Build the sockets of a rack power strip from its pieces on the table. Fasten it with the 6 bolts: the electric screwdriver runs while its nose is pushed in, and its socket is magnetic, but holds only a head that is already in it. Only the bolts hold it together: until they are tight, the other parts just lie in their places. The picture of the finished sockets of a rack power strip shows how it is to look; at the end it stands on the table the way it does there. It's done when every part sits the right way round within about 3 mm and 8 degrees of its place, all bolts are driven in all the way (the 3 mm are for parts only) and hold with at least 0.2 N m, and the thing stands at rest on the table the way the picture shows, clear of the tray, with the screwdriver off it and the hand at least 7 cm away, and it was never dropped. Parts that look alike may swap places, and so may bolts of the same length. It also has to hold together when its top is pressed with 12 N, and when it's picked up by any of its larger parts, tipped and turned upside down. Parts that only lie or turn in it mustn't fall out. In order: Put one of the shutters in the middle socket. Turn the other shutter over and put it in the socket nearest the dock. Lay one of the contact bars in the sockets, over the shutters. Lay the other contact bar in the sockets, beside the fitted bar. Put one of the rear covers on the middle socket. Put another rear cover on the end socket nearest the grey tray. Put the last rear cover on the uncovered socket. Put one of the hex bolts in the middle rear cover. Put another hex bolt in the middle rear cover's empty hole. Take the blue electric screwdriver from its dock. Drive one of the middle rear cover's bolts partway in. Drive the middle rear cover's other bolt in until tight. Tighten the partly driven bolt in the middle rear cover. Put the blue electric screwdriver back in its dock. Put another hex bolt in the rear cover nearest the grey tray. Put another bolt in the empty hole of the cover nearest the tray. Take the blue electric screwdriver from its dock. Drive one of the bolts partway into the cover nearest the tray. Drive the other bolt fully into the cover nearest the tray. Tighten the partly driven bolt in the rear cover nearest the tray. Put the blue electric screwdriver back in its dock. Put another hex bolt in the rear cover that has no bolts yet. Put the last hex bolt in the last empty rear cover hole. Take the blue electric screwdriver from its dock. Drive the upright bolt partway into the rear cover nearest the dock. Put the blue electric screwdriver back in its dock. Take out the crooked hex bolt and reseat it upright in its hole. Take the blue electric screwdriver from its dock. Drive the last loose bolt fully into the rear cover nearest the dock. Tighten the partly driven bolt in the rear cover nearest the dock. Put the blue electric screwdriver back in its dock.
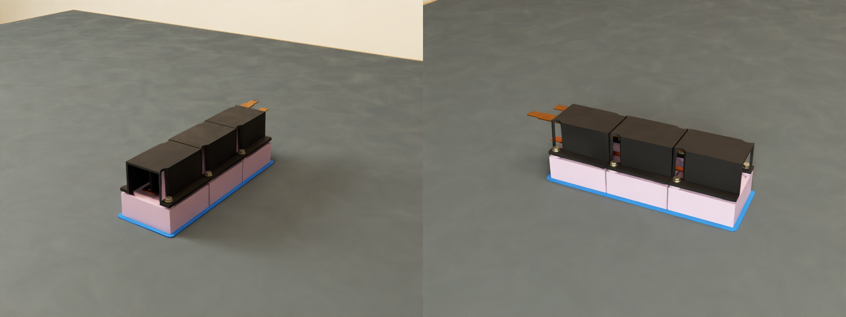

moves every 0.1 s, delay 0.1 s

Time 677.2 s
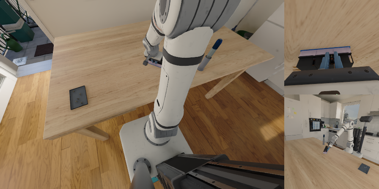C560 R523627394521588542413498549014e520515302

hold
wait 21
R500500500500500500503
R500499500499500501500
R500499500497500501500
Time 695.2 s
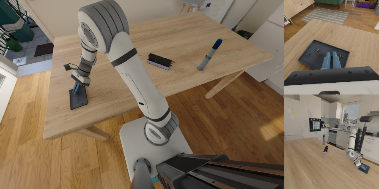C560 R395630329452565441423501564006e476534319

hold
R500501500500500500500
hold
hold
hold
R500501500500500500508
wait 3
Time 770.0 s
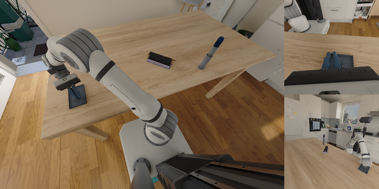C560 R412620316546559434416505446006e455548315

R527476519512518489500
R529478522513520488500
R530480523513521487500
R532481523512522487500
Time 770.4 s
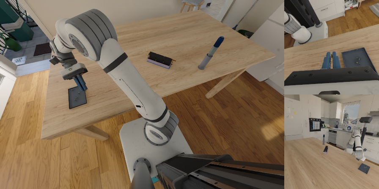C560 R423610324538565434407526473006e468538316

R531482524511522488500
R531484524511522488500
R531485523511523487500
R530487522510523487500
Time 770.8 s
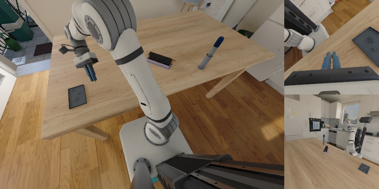C560 R436603334527570434411545510006e481530316

R528489522510523488500
R528490523509523488500
R529490522508523488500
R530492522508524488500
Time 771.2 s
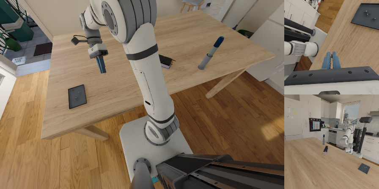C560 R448598344517575436430555545006e492525315

R530493521508524488500
R530493521507524488500
R529494521506524488500
R529495522505525488500
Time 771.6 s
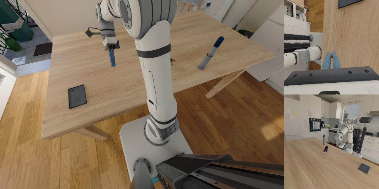C560 R461596353508579439462559571006e501521314

R529495522505525488500
R530496522505525488500
R530498521504525488500
R531500521503525489500
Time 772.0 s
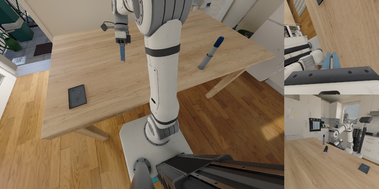C560 R473594363500582443501557582006e508520313

R531501521503525489500
R531502521503525488500
R530502521502525488500
R530503521501525489500
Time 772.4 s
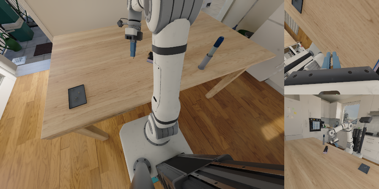C560 R486595372493585448541550577006e513520314

R532503521501526489500
R533505522501526488500
R534507522500525488500
R533508522499525489500
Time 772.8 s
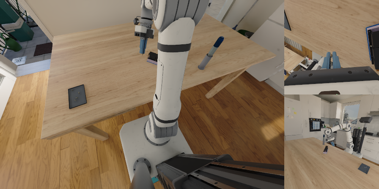C560 R500597382488587453574539555006e518521318

R532508522500526489500
R531510521500526489500
R532511520499526489500
R534513520498526489500
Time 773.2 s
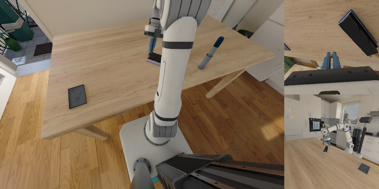C560 R514601391485589457594526522006e523523323

R534514521499526490500
R534516521499525490500
R535517521498525490500
R534519520497525490500
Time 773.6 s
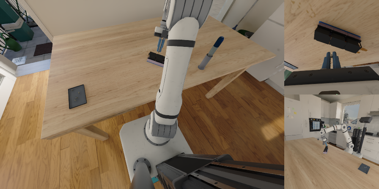C560 R530607400482590461598512484006e528527330

R531521518497523491500
R524521513498518493500
R516520509499512495500
R508516504500506497500
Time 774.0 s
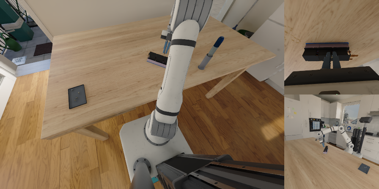C560 R542616406481591462589500455006e534533338

R502512500500502498500
R500508499500501499500
R499505500
hold
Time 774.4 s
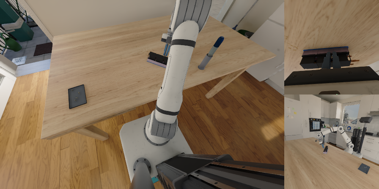C560 R543620407482591463587498451006e535535340

hold
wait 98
R500500499
R498501497501500500500
R496502493502500499500
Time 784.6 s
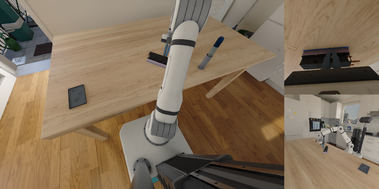C560 R543621407482591463587498451006e535535340

R495501492502500498500
R497500494
hold
hold
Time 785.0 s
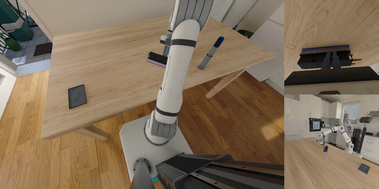C560 R541621404483592465587497451006e534532337

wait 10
R500500500499499499500
hold
hold
hold
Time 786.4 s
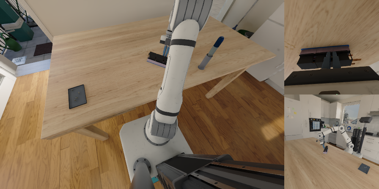C560 R541622404484592464588496452006e534532337

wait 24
R500501500
R500503500
R500504500e500505500
hold
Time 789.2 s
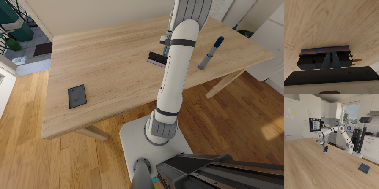C560 R541622404484592464588496452006e534532337

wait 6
R500500500
hold
hold
hold
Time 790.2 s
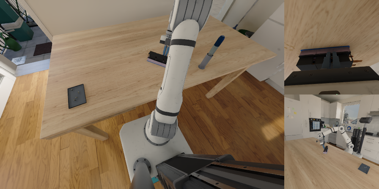C560 R541621404484592464588496452006e534532337

hold
hold
R500500500
R500500500499500499500
hold
hold
R500500500
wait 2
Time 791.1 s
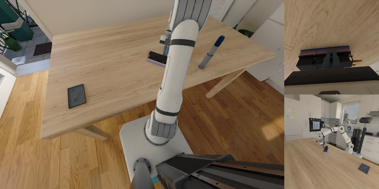C560 R541622404485592463588495452006e533533338

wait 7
R500500500
R500502500
R500503500
hold
hold
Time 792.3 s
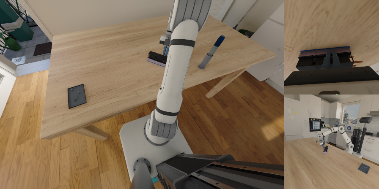C560 R541622404485592463588495452006e533533338

R500500500
hold
hold
hold
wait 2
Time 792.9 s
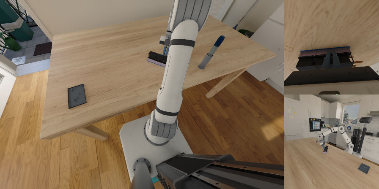C560 R541622404485592463588495452006e533533338

R500501500
Re500504499
R500501500
hold
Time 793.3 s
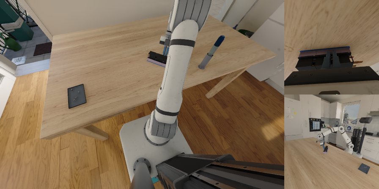C560 R541622404485592463588495452006e533533338

hold
hold
hold
hold
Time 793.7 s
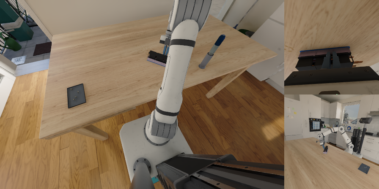C560 R541621404485592463588495452006e533533338

hold
hold
hold
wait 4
R500501500499500501500
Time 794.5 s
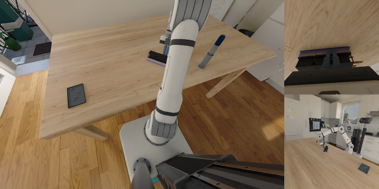C560 R541621404485592463588495452006e533533338

R500501500497500502500
R500501500495500503500
R500501499495500502500
hold
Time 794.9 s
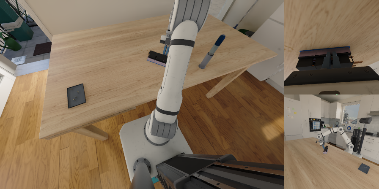C560 R541622404482589458588495452006e534535340

hold
hold
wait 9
R500500499502500500500
R500500499505500499500
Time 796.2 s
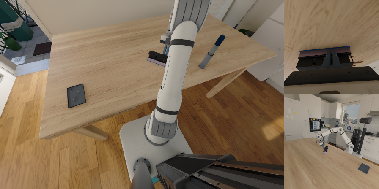C560 R541622404482589458588495452006e535535341

R500501499505500499500
R500501500503500500500
hold
hold
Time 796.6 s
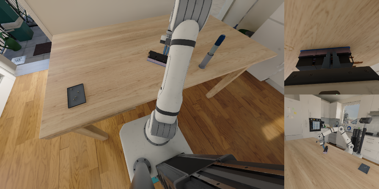C560 R541621404483591463588497452006e534533338

hold
hold
hold
hold
hold
hold
hold
hold
hold
R500500500
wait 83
R500500500500500500509
hold
hold
R500500500500500500509
R500500500500500500509
R500500500500500500509
R500500500500500500509
R500500500500500500509
hold
R500500500500500500509
hold
hold
hold
R500500500500500500514
R500500500500500500507
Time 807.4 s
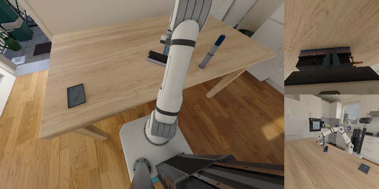C560 R541621404483591463588497452011e534533338

hold
R500499499500500500497
hold
R500500500
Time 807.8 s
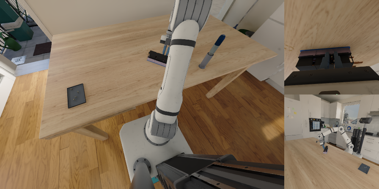C560 R541621404483591463588497452014e534533338

R500500500500500500497
R500500500
hold
hold
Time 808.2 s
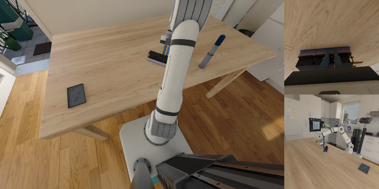C560 R541621404483591463588497452014e534533338

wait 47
R500499500
R500497501
R501494503
R503490506
R506486509
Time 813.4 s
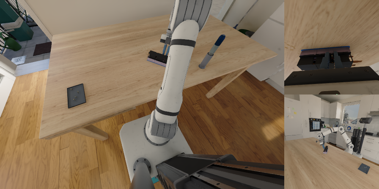C560 R542620405483591463588497452014e534533338

R509480511500501500500
R512475509501503499540
R516470503502505498540
R521468497503508497540
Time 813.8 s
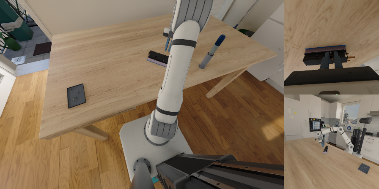C560 R546611409483592464586497450014e536534339

R528468493503511496540
R534469490503513495534
R536468487504514495500
R536468485504514495500
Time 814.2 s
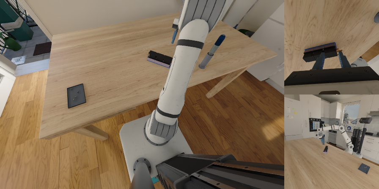C560 R558597405483594471576494436047e539530333

R537469485504515495500
R539471486504515494500
R540472485504516494500
R540472484504516494500
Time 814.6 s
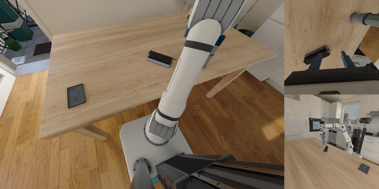C560 R575584399485597481560494420058e542526324

R540474484505516494500
R540476484505516494500
R542478484504516494500
R542480485504516494500
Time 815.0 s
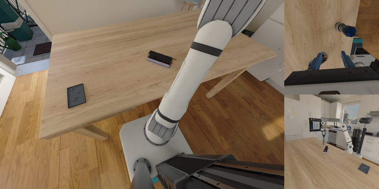C560 R592573392490599491539496408058e546523317

R539484486504515494500
R532488489504513495500
R523493492503509496500
R513497495501505497500
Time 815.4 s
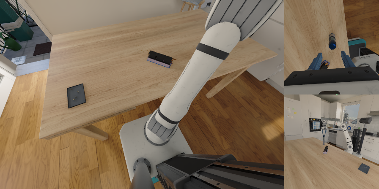C560 R607567386496600499518499402058e550523314

R505499497500502499500
hold
hold
hold
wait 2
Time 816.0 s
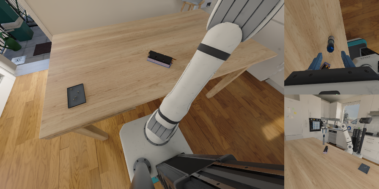C560 R609566385497600499516499401058e550523313

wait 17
R501501501
R501504501
R501509501
R501513501
R501517501
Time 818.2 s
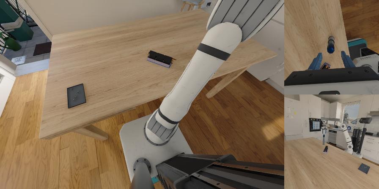C560 R610568385497600499516499401058e551523313

R501519501499501500500
R500518501
R500517502
R500515501
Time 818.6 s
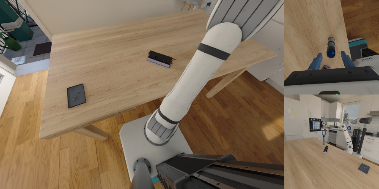C560 R610576386497600498515499401058e551523313

R500514499
R500513499
R500512499
R500512500
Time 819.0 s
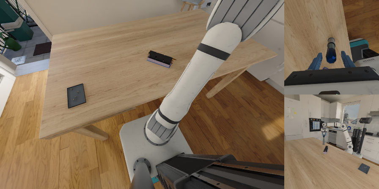C560 R610582386497600498515499401058e551523313

R500511501
R500508501
R500506501
R500503500
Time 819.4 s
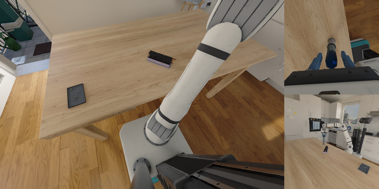C560 R610586386497600498515499401058e551523314

hold
R500500500500500500460
R500500500500500500460
R500500500500500500460
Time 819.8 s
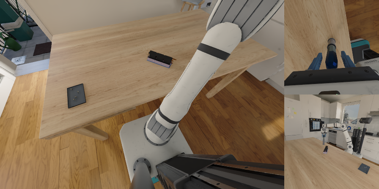C560 R610587386497600498515499401058e551523314

R500499499500500500460
R500499499500500500460
R500500500500500500467
hold
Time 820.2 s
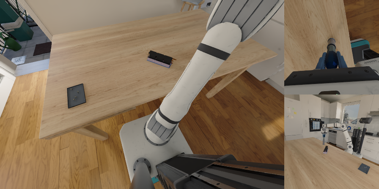C560 R610587386497600498515499401029e551523314

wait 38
R500500500
R500497500
R500492500e500492500
R500483500e500483500
R500476499e499475499
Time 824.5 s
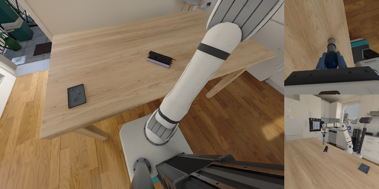C560 R610587386497600498515498401029e551525314

R500472500e499472499
R500468500e500468500
R500466500e500464500
R500465500e500459500
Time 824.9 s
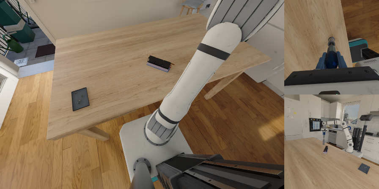C560 R610585386497600498515499401029e551525313

R500465500e501456501
R500468500e501454502
R501472500e502454502
R501477501e502456502
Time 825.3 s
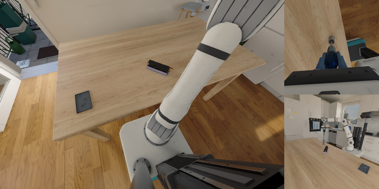C560 R610581386497600499515499401029e550524313

R500484501e502462502
R500491501e501470502
Re501480502
hold
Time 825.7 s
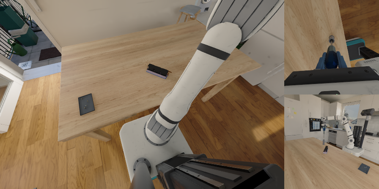C560 R610586386497600498515499401029e550524313

hold
hold
hold
hold
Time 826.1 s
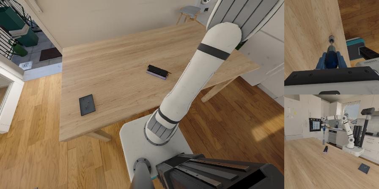C560 R610587386497600498515499401029e551523314

hold
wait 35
R496500500500497500500
R492501500500493500500
R485501500500487500500
